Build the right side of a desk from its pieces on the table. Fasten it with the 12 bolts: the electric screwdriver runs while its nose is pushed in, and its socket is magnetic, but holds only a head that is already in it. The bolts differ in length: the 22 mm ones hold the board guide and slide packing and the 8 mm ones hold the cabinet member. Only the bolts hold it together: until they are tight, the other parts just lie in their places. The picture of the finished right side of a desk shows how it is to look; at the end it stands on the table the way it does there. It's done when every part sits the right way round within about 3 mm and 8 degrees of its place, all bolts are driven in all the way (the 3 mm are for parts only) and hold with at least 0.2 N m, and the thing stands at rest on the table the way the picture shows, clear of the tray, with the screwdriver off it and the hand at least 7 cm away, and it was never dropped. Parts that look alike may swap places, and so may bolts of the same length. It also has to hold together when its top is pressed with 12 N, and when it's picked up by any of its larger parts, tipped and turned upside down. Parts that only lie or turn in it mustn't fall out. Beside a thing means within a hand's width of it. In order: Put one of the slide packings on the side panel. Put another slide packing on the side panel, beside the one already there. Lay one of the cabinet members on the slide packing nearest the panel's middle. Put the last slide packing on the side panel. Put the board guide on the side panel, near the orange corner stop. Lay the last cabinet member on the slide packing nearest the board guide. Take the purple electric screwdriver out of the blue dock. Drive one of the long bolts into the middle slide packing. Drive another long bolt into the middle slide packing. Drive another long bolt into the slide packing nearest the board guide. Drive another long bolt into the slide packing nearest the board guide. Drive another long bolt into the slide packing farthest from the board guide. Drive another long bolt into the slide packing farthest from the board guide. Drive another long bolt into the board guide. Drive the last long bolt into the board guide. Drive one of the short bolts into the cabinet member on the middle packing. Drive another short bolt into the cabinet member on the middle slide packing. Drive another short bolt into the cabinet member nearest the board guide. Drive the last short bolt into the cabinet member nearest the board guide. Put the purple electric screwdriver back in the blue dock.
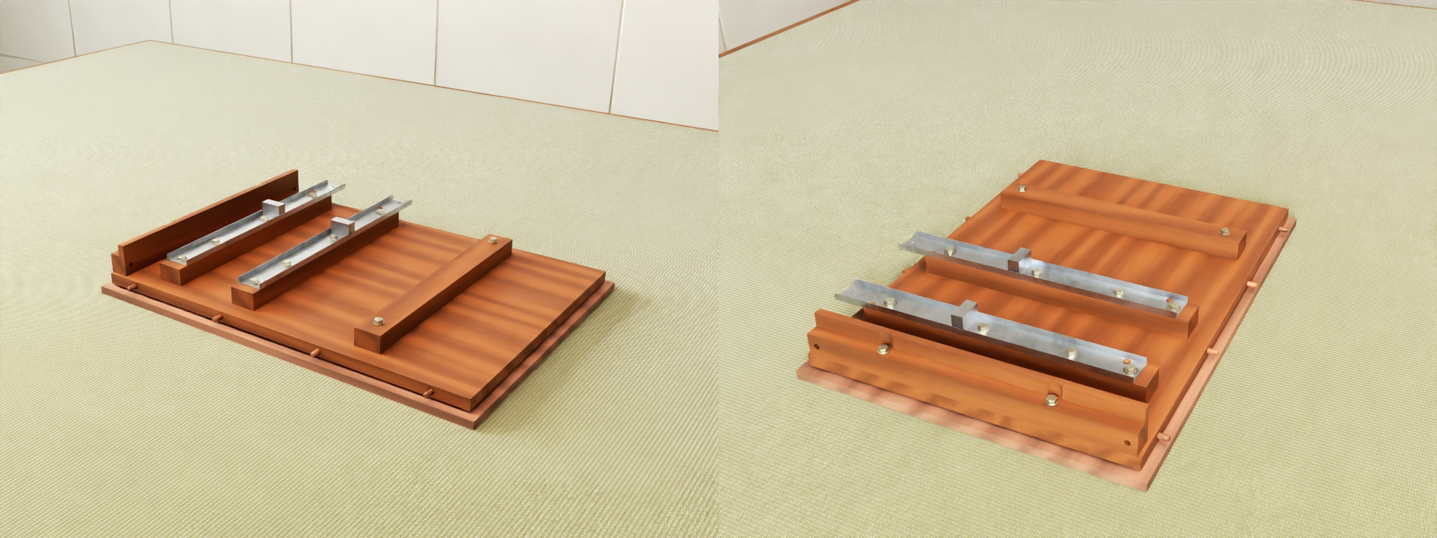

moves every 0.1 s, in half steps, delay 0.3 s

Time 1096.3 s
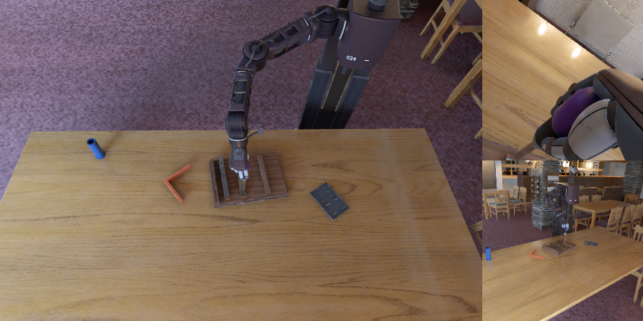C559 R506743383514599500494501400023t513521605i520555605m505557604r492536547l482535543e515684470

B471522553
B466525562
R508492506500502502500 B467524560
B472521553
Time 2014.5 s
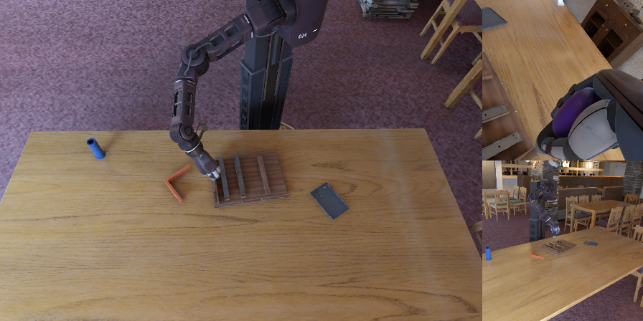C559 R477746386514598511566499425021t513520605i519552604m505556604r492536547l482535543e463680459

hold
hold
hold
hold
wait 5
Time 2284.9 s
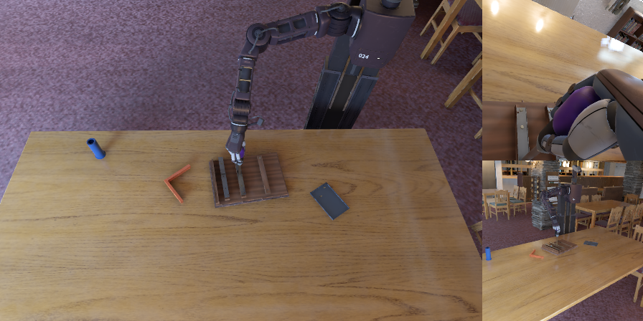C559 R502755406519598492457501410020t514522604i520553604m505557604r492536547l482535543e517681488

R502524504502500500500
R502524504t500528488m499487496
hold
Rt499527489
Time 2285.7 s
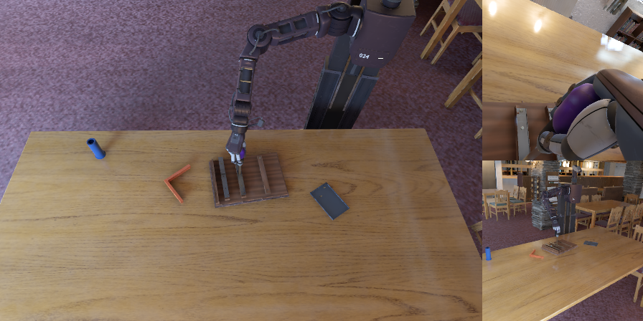C559 R502756406519598491456500410018t518524604i520553604m504557603r492536547l482535543e518681488

hold
hold
hold
R502524504
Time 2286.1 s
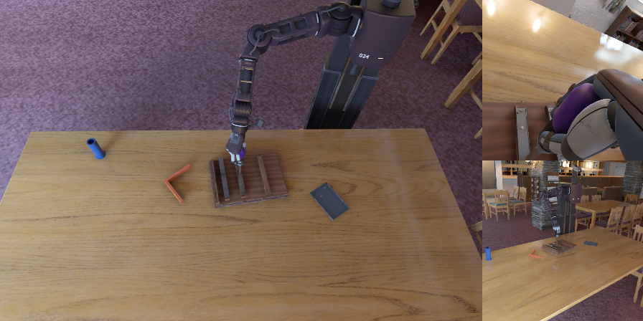C559 R502756406519598491456500410018t518524604i520553604m504557603r492536547l482535543e518681488

R502524504504502500500
hold
hold
hold
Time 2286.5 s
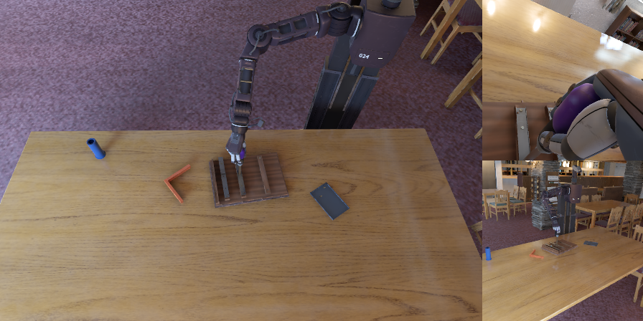C559 R502756406519598491455500410018t518524604i520553604m504556603r492536547l482535543e518681488

hold
hold
R502524504
hold
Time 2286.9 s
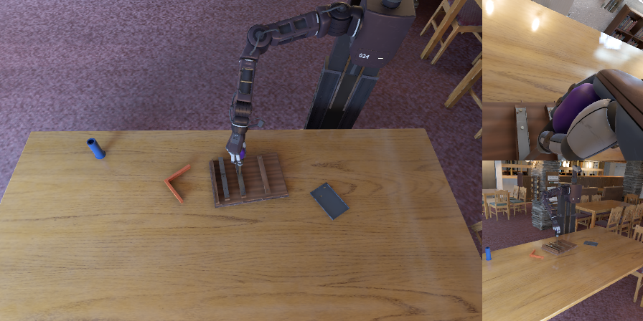C559 R502756406519598491455500411018t518524604i520553604m504556603r492536547l482535543e518681488

R500524504504502500500
hold
hold
hold
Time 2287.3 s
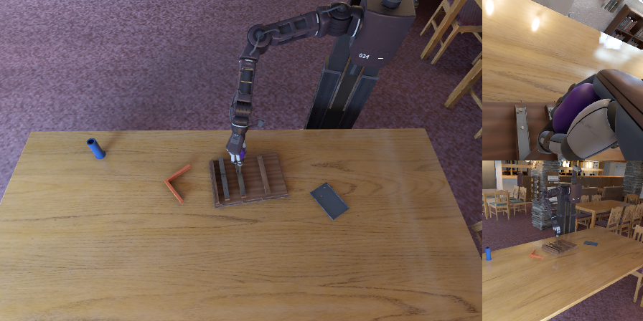C559 R502756406519598491455500411018t518524604i520552604m504556603r492536547l482535543e518681487

hold
hold
R500500498500500500500
R498500498
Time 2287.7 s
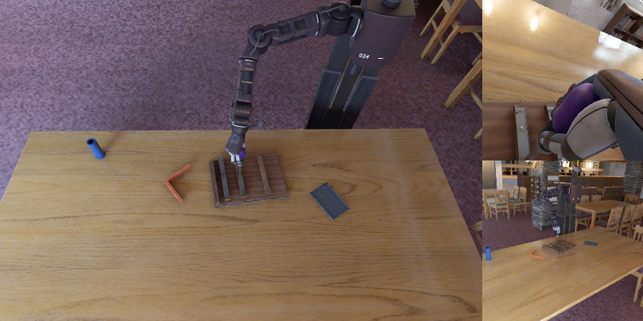C559 R502757406519598491454501411016t517524604i519549603m504556604r492536547l482535543e518681487

Rt497524490
hold
Rt496524490
hold
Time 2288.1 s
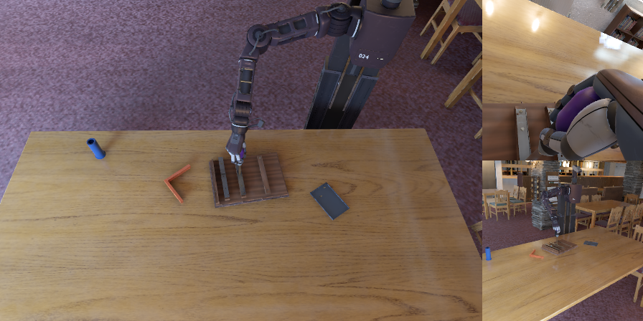C559 R502756405520598490454500411013t519526603i519548603m504555604r491536547l482535543e518681488

hold
hold
hold
hold
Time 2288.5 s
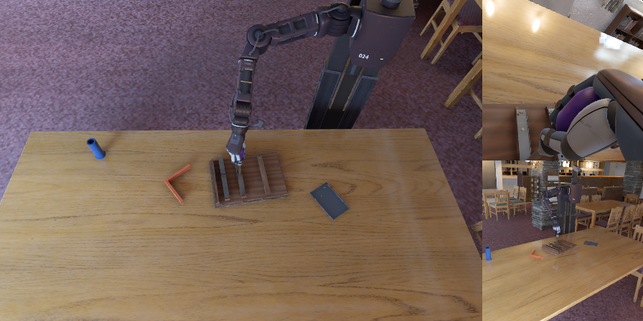C559 R502756405520598490454500411013t519526603i519548603m504556604r491536547l482535543e518681488

hold
Rt496524490
hold
hold
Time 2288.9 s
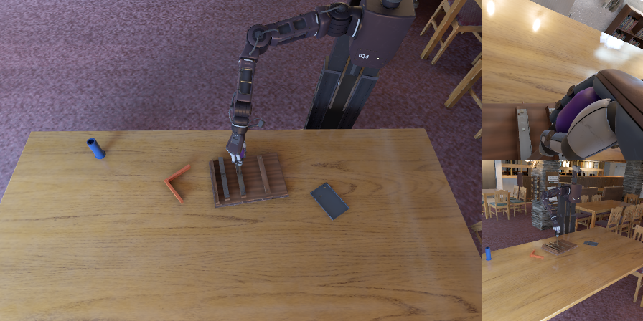C559 R502756405520597490455501411013t519526603i519548603m504555604r491536547l482535543e518681488

hold
hold
Rt495521492i499497499m501489496
R500504502t494518493i499498499m501490496
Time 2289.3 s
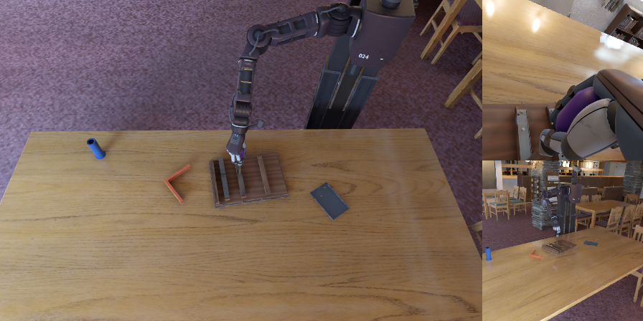C559 R503756405520597490455501411013t517526604i519547603m504555604r491537547l482535543e518681488

R500504502t496512496m500494498
Rt501504499i500499500m499499500
Rt501500500i500501500m499501500
Rt500498500i500503500m499504500
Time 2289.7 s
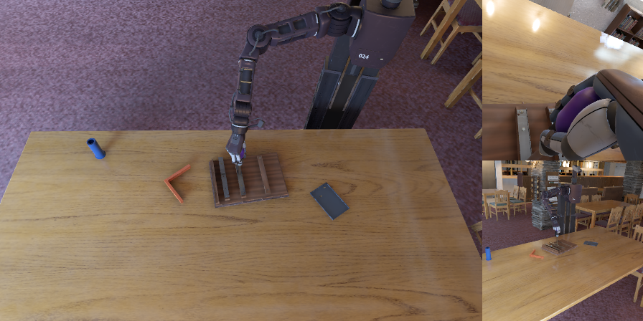C559 R503756405520597490455501411015t517525604i519549603m506556605r491537547l482535543e518681488

Rt500498500
hold
Rt499499500i500501500m500499500
Rm500498500
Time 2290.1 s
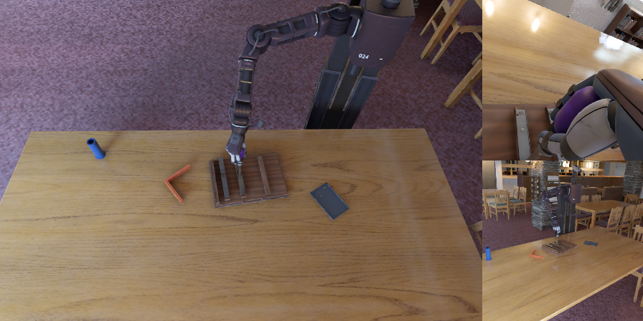C559 R502756405520598490454500411020t519522604i519551604m505558605r492536547l482535543e518681488

Rt496495500i501506501m500501500r500500502l500499502
Rt494494500i501507501m500503500r500499504l500499503
Rt493495500i500507501m501503500
Rt494497500r500498507l501499504
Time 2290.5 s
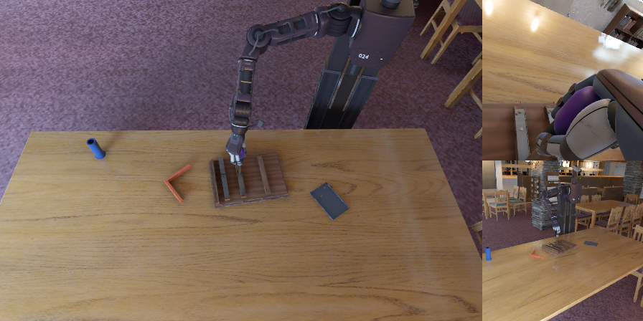C559 R502756405519598490454500411022t519521604i519553604m504558605r492536547l482535543e518681488

Rt495498500i500503500m501501500r499500506
R502504502502500502500i500502500r499500506l500499503
R502504502504500504500t499499500r500500506
R502506502504500506500l500500501
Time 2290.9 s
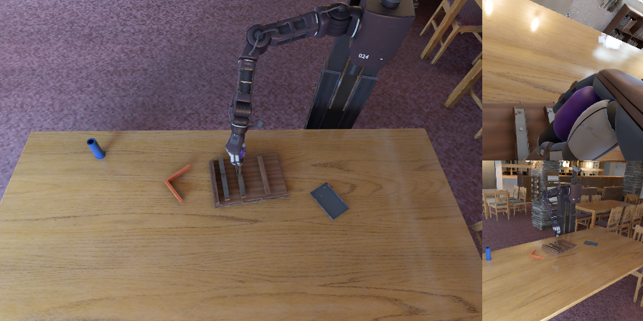C559 R502756405519598491454500411034t511515604i520561605m505561605r492534553l482533548e518681488

R502506502504500506500t501501501
Rt502501501
R504504502t502502500
Rt502502500
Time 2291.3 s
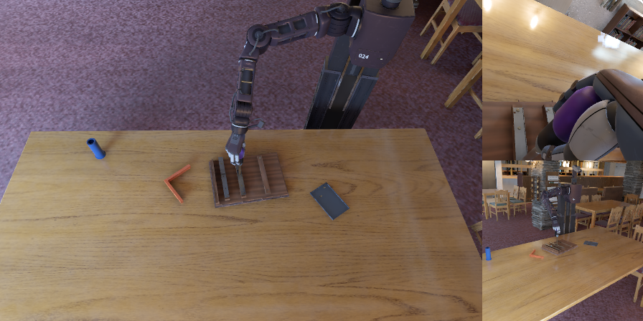C559 R501756405516598492454500411036t510514604i520562605m506562605r491534560l482533550e518681487

Rt502503499r500500497
Rt502508499i500498500m500497500r500500496l500500499
Rt502514498i500495500m500494499l501500498
Rt502518496i499493499m499493498r500500497
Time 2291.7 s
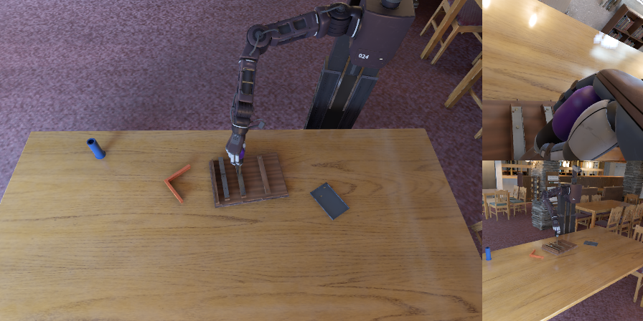C559 R501756405515599493454501411034t512515605i520562605m506562605r491534560l482533550e518681487

Rt501516496l501500498
Rt500499500i500503501m500503501r500500499l500500501
Rm501504502
Ri501500501r500500501l500500502
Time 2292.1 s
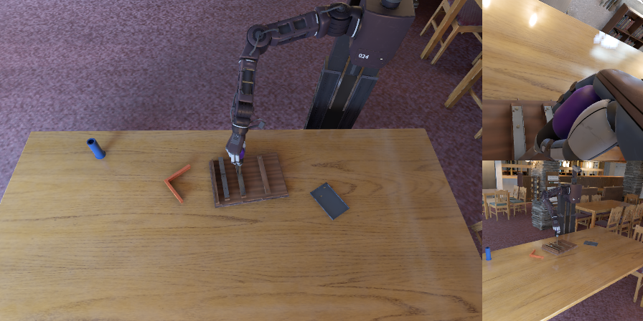C559 R502756405516599493454501411024t513520604i519556604m505557604r492534555l483533548e518681487

Rt500506500m500498500r500500501
Rt501514498i500494499m499494498r500500498l500500499
Rt501520495i499493498m499491497l500500498
Rl501500498
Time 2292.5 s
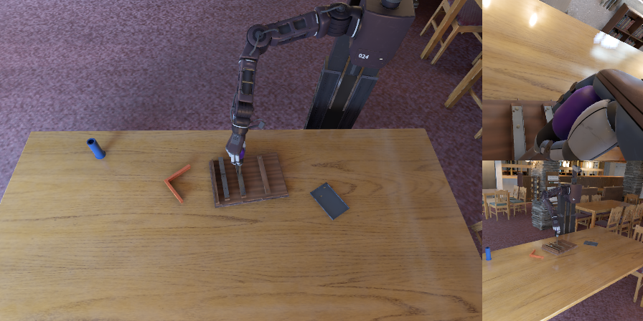C559 R502756405515599493454501411030t513517604i520558605m506560606r492534555l482533549e518681487

R502504502t501520495i499495499m500493498r500500498l501501498
Rr500500498
Rm500493498r500500498l500500498
Rr500500498l500500498
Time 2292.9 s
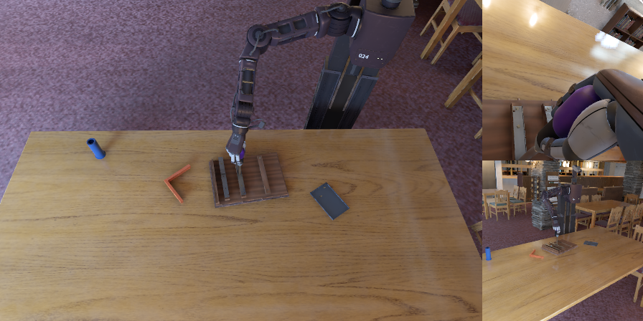C559 R502756405516599493454501411022t513520604i519553604m505556604r492534553l482533547e518681487

Rr500500498
Rr500500498l500501498
Rt500519494r500500498
Rr500501498
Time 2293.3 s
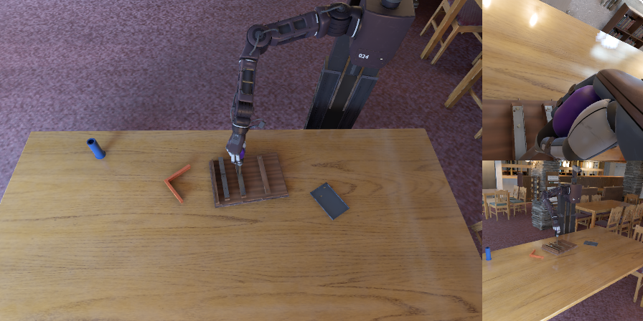C559 R502756405516599493454501411022t513520605i519553605m505556605r492534551l482533545e518680487

Rl500501499
Rr500501499
Rr500501499
hold
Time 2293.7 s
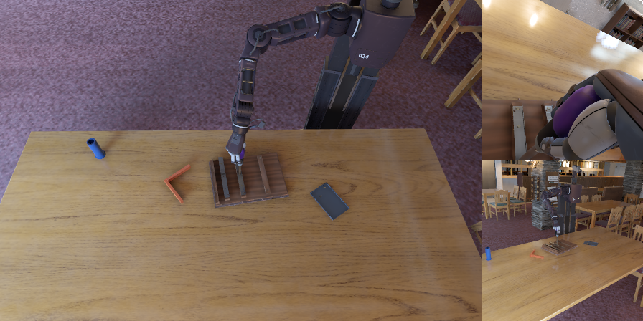C559 R502756405516599493454501411022t513520605i519553605m505556605r492534548l482534543e518680487

R500504500
R500504500500496502500r500501499
R502502500500490502500
R502500502500482502500
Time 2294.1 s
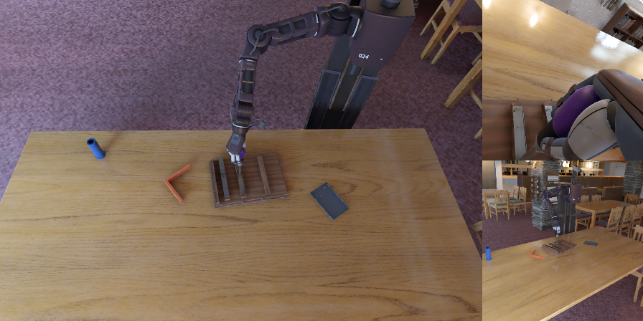C559 R502756405516599493454501411022t513520604i519553605m505556605r492535548l482535543e518681487

R498498502500478500500
R498496502500476500500
R502492500500482502500
R504490500500498502500
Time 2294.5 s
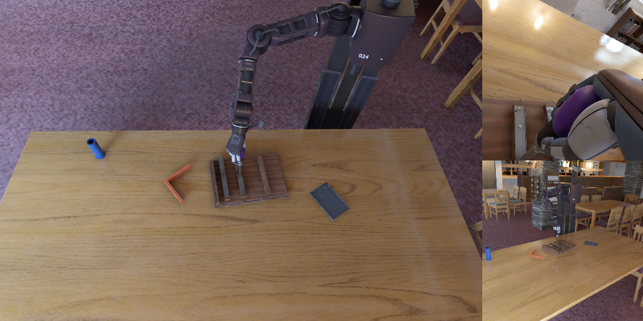C559 R502756405516599495461501408022t514520604i519553605m505556605r492536547l482535543e518681487

R504486502498512502500
R502482502498516500500t498519495i500495498m500492497
R504480502498514502500
Rt500518495
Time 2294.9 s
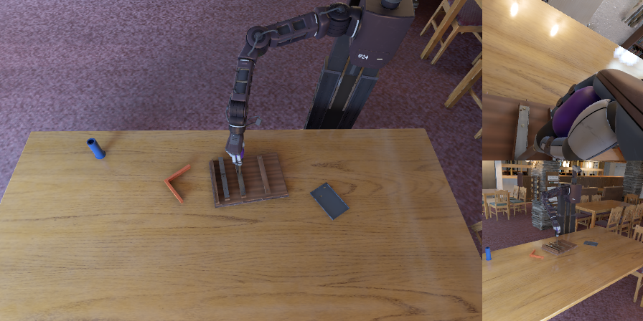C559 R502755405516599496468502405022t514520604i519553605m505556605r492536547l482535543e518681488

Ri499496499
hold
hold
hold
